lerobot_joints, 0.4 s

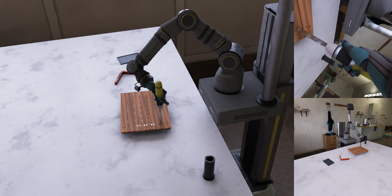R joints 30 44 29 95 33 88 148, 421 123 932, 17 88 -44, -99 16 -7, 0, tips 57 80 65, 18 26 64, 4 24 52. Torso joints 530. Base. Camera 614 1220 1802, -10 -80 -59, -98 17 -6
{"j1.pos": 29.8, "j2.pos": 44.0, "j3.pos": 29.1, "j4.pos": 95.1, "j5.pos": 33.5, "j6.pos": 87.6, "j7.pos": 147.7, "grip.pos": 0, "thumb_x.pos": 57.1, "thumb_y.pos": 79.8, "thumb_z.pos": 65.1, "index_x.pos": 17.9, "index_y.pos": 25.9, "index_z.pos": 64.1, "middle_x.pos": 4.1, "middle_y.pos": 23.7, "middle_z.pos": 52.4, "t1.pos": 530.2, "forward.pos": 0.0, "left.pos": 0.0, "turn_left.pos": 0.0}

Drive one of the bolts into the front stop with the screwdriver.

{"j1.pos": 30.1, "j2.pos": 43.4, "j3.pos": 29.1, "j4.pos": 96.0, "j5.pos": 33.5, "j6.pos": 87.5, "j7.pos": 147.3, "grip.pos": 0, "thumb_x.pos": 54.5, "thumb_y.pos": 80.3, "thumb_z.pos": 66.6, "index_x.pos": 17.5, "index_y.pos": 25.4, "index_z.pos": 58.1, "middle_x.pos": 4.4, "middle_y.pos": 26.6, "middle_z.pos": 48.9, "t1.pos": 530.2, "forward.pos": 0.0, "left.pos": 0.1, "turn_left.pos": 0.0}
